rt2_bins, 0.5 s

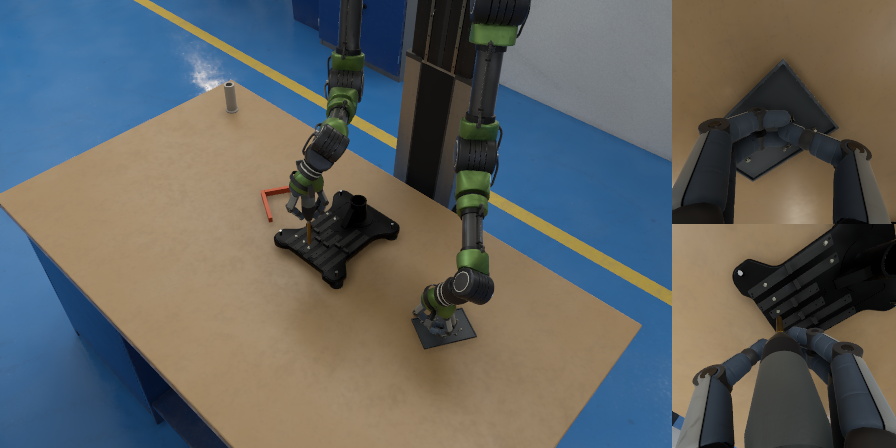R 485 9 184, -7 0 -100, -90 43 7, 19, tips 0 -23 144, 12 13 146, -12 13 146. L 443 423 13, 0 0 -100, 21 -98 0, 0, tips 0 3 127, 12 -3 129, -12 -2 129. Base. Camera 1298 857 1330, -52 -48 -71, -69 72 2

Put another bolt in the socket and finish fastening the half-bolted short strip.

0 128 128 128 128 128 128 247 128 128 128 128 128 128 128 128 128 127 128 131 128 128 128 255 128 131 130 128 126 129 128 126 129 128 128 128
